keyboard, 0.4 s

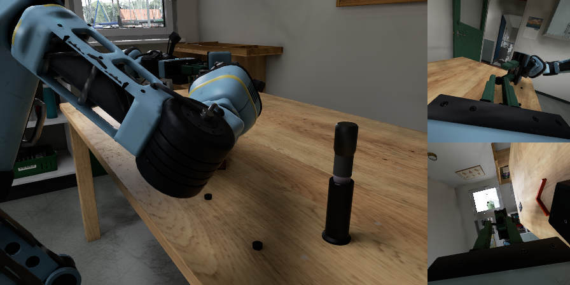R -7 115 924, -18 0 98, 0 100 0, 30. L -31 116 968, 71 0 -70, -70 0 -71, 16. Base. Camera 356, -1 31 95, 100 2 0

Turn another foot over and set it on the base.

R> a6 f2 w20 L> x16
